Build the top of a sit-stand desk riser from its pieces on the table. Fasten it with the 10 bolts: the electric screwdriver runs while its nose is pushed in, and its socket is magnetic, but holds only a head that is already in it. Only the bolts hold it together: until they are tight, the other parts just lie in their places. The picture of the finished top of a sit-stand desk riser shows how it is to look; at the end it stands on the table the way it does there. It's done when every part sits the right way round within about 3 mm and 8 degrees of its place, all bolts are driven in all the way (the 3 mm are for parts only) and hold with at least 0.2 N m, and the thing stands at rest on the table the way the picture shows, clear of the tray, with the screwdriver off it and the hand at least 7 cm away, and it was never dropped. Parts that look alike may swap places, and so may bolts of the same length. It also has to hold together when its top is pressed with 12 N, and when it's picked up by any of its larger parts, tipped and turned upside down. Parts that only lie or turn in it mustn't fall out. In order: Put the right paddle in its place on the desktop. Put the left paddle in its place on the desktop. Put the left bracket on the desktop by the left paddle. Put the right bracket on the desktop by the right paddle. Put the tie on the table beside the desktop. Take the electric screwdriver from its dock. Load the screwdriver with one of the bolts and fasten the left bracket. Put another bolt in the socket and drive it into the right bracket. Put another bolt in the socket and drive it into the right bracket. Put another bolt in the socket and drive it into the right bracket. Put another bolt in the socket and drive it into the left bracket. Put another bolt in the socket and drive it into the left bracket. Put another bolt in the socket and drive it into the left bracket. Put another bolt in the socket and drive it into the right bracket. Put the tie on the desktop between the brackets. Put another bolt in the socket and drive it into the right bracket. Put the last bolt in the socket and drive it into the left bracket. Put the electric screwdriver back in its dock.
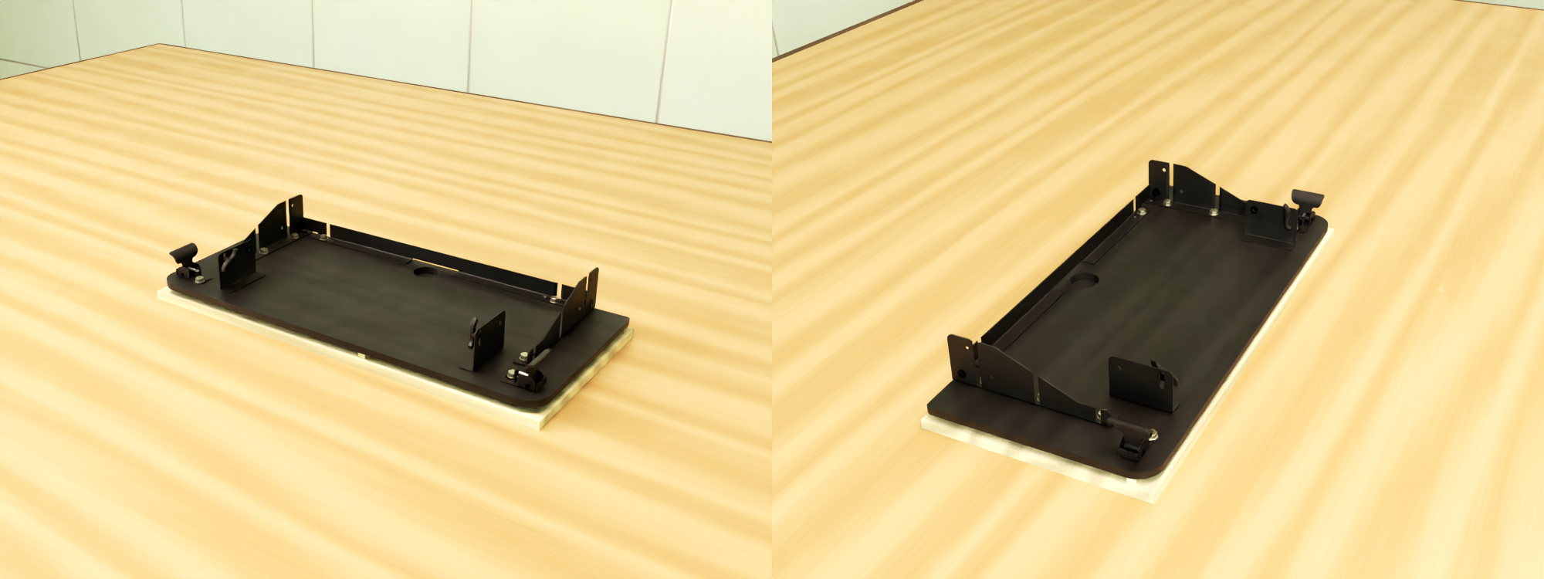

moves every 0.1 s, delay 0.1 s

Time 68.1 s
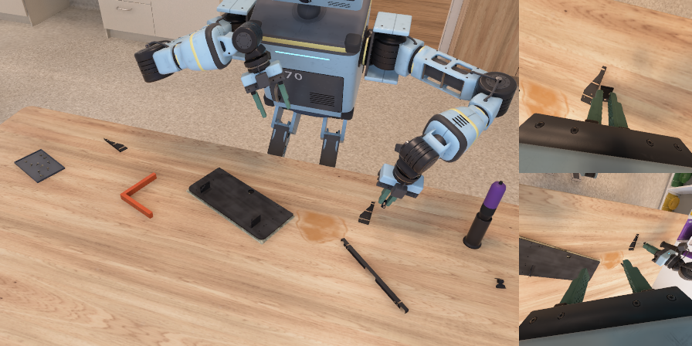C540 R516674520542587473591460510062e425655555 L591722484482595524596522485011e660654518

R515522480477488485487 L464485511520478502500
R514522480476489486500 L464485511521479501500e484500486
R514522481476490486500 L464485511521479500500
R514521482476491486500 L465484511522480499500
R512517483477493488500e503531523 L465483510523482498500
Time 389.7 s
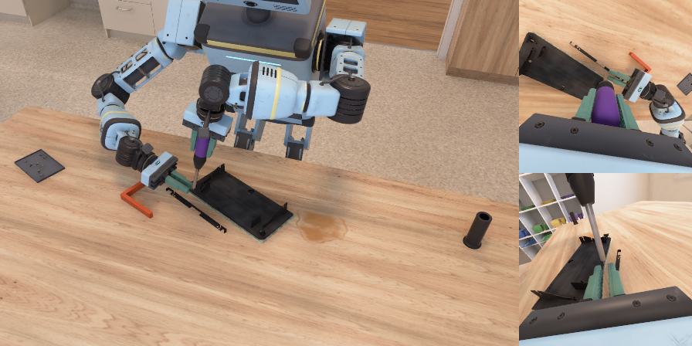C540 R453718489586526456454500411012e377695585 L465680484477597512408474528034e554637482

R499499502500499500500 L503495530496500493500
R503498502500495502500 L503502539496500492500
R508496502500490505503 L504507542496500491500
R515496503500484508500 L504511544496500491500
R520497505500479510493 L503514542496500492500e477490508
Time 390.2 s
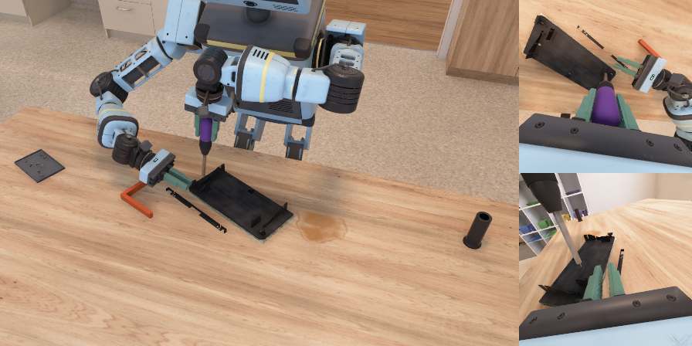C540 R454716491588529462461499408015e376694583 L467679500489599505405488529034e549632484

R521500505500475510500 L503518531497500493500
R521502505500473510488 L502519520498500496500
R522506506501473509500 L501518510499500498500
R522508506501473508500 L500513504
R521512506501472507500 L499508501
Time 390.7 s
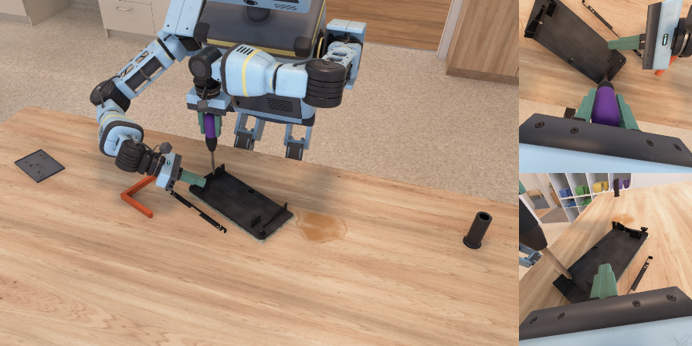C540 R465717494589545504507496400000e384690562 L468689515500600500404500529034e540631487

R520515505500473506500 L499505500
R516518504501477504500 L500502500
R512519504501481503500 L500501500
R506517503500489502500
R502513502 L500500500
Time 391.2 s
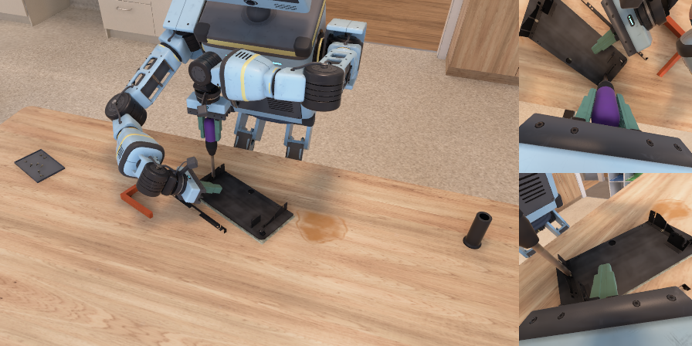C540 R475725496573552544551499414000e402689542 L468692515500600500404500529034e539633486

R500508501 L499500500
R501502500500500500500
hold
R500500500
hold
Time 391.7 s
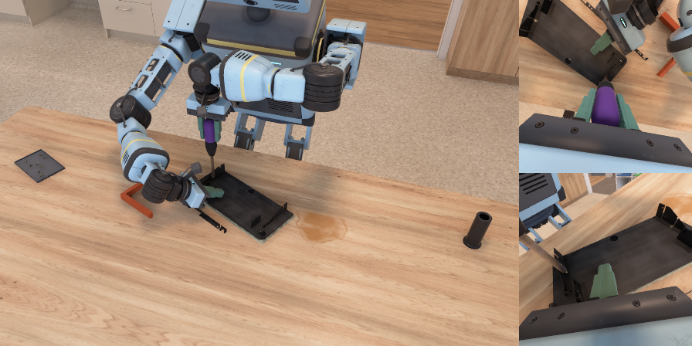C540 R475729497572553546554500416000e404690541 L468692515500600500404500529034e539633486

hold
hold
hold
hold
hold
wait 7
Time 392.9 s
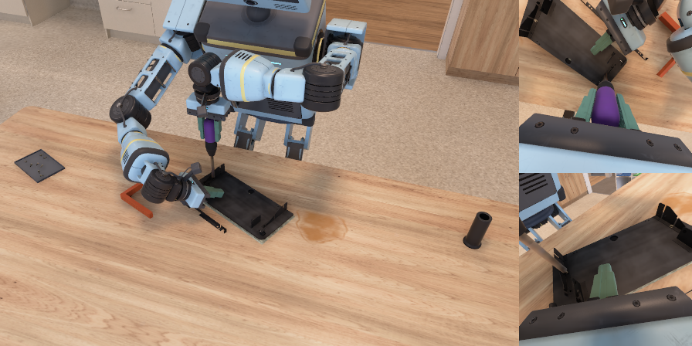C540 R475729497572553546554500416000e404690541 L468692515500600500404500529034e539633486

hold
hold
hold
hold
hold
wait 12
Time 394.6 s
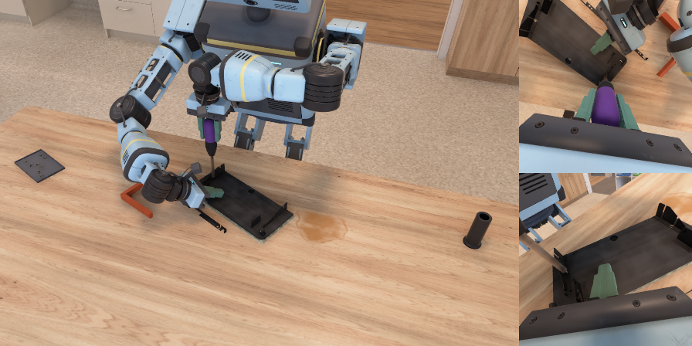C540 R475729497572553546554500416000e404690541 L468692515500600500404500529034e539633486

hold
hold
hold
hold
hold
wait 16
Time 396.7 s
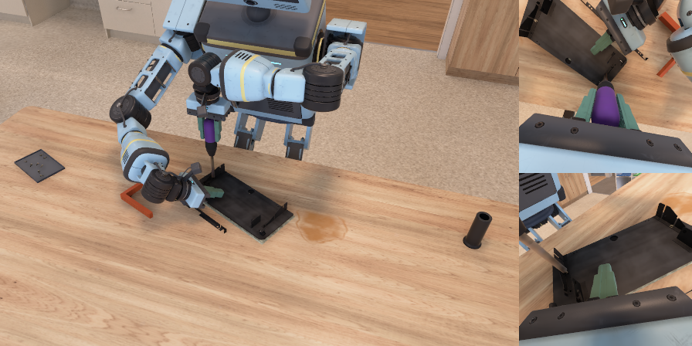C540 R475729497572553546554500416000e404690541 L468692515500600500404500529034e539633486

hold
hold
hold
hold
hold
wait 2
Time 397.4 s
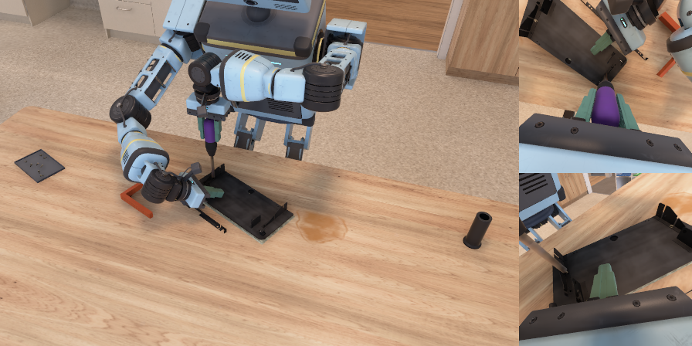C540 R475729497572553546554500416000e404690541 L468692515500600500404500529034e539633486

hold
hold
hold
hold
hold
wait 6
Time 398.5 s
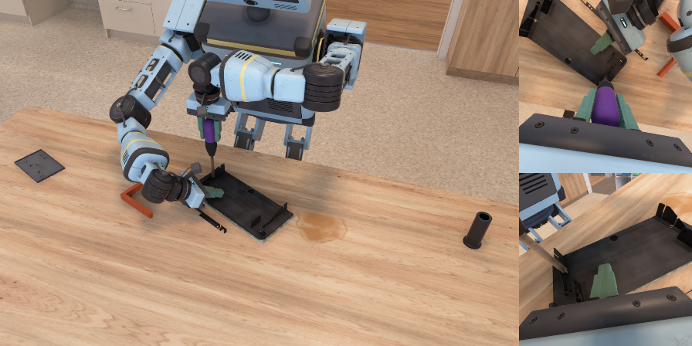C540 R475729497572553546554500416000e404690541 L468692515500600500404500529034e539633486

hold
hold
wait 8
L500501501
L500502502
hold
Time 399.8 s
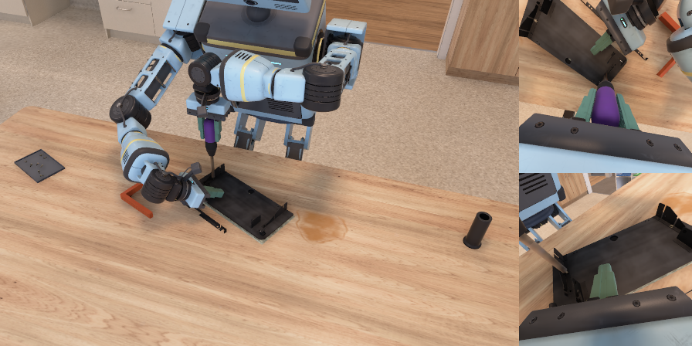C540 R475729497572553546554500416000e404690541 L468693515500600500404500529034e539633486

L500500500
L500500500
L500500500
L500500500
L500500500
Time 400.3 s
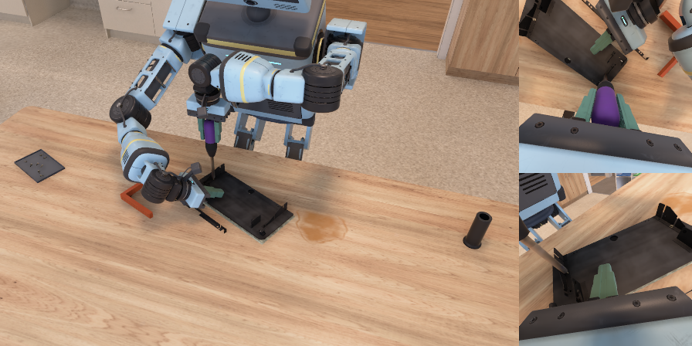C540 R475729497572553546554500416000e404690541 L468693516500600500404500529034e539634486

L500500500
L500500501
L500501501
hold
L499500500
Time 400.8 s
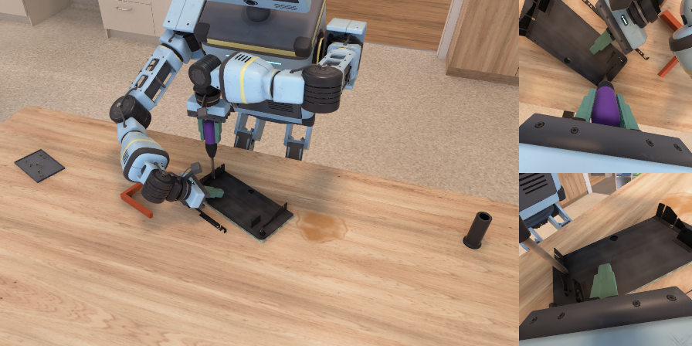C540 R475729497572553546554500416000e404690541 L468694516500600500404500529034e539634486

hold
L500500500
hold
L500500500
L500500500
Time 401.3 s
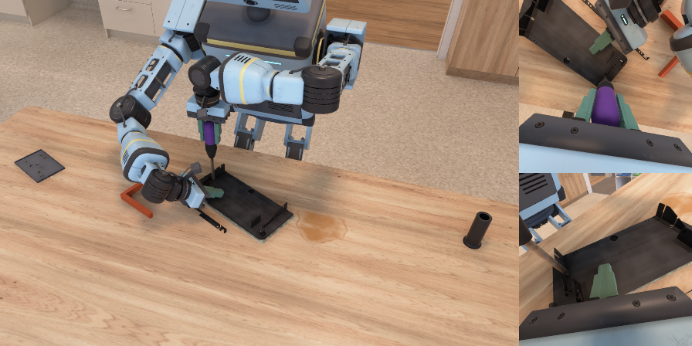C540 R475729497572553546554500416000e404690541 L467695516500600500404500529034e539634486

L500500500
L500501500
hold
L500499500
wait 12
R500501500 L500500500
R500502500
R500503501 L499501499
R500503500
R500502500 L500500499
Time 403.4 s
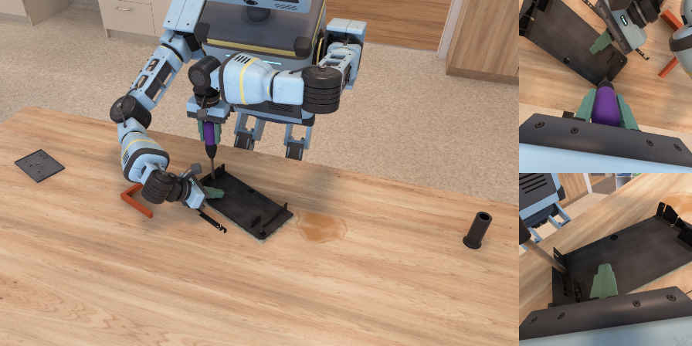C540 R475730497572553546554500416000e404691542 L467695515500600500404500529034e538634486

R500503500 L501500499
hold
L501500500
R500504500 L501500501
hold
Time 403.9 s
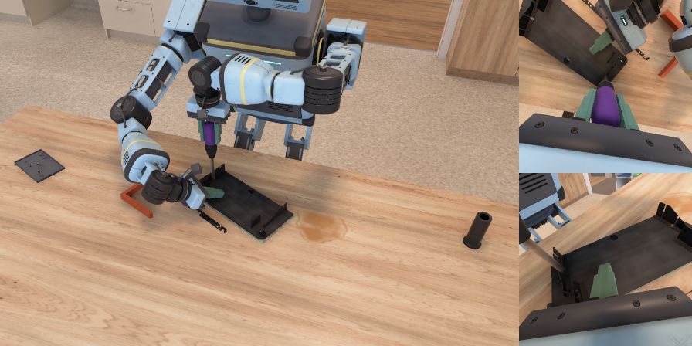C540 R475730497572552546554499416000e405691541 L468695515499600500404499529034e539635486

R499504500 L500500501
L499500500
L498500500
hold
L500500499
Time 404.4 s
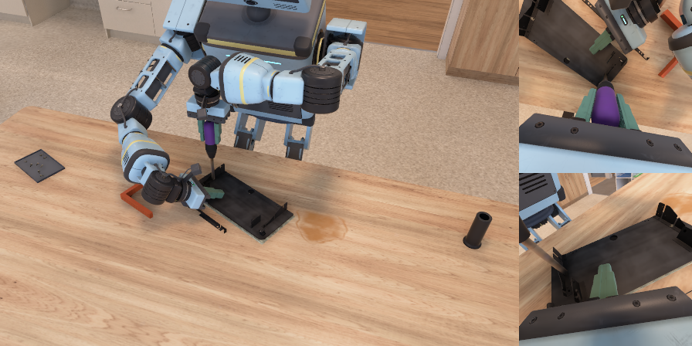C540 R475730497572552546554499416000e405691541 L467695516500600500404500529034e538634486

L501500499
L501501499
L500502500
L500504500
L500505500
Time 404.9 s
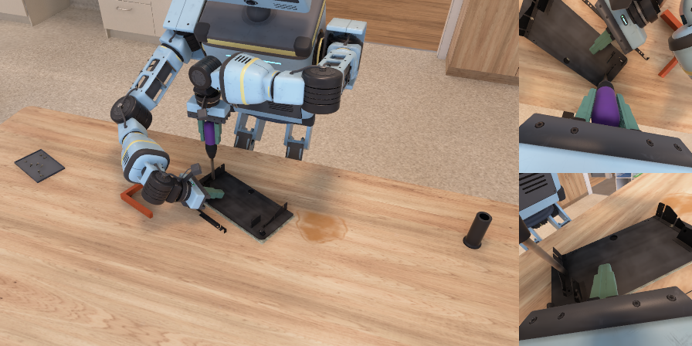C540 R475730497572552546554499416000e405691541 L468695516500600500404500529034e539635486

hold
L500504500
hold
L499504500
L500504500
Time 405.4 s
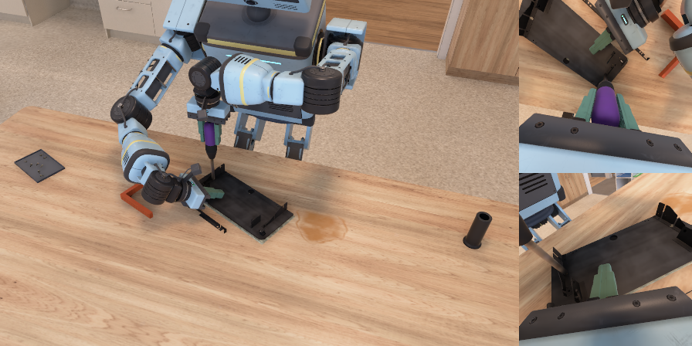C540 R475730497572552546554499416000e405691541 L468696516500600500404500529034e539635486

hold
hold
hold
L501504500
hold
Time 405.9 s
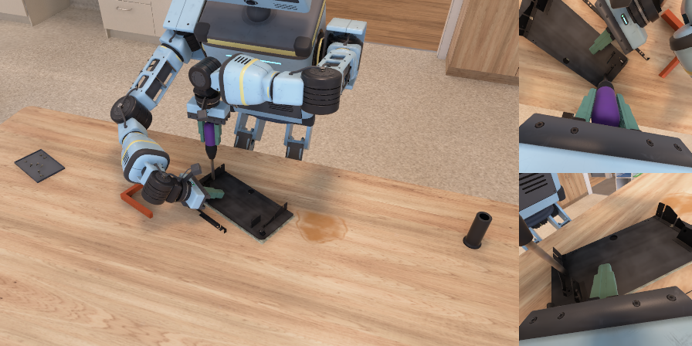C540 R475730497572552546554499416000e405691541 L468696516500600499404500529034e538635486

L500504499
L500504499
hold
hold
L500504499
